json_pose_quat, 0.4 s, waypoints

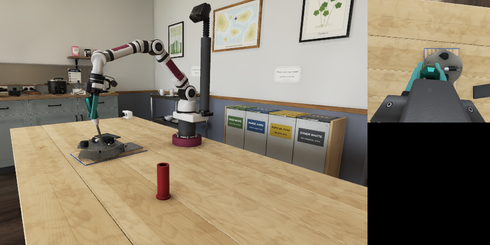R 521 -7 213, 20 0 -98, 0 -100 0, 31. Camera 809 1027 377, -60 -78 -19, -80 61 1
{"arm": {"position": [0.521, -0.007, 0.213], "rotation": [0.001, -0.995, 0.001, -0.099], "gripper": 0.031}}

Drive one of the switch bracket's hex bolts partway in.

{"arm": {"position": [0.522, -0.007, 0.211], "rotation": [0.004, -0.995, 0.001, -0.097], "gripper": 0.000}}
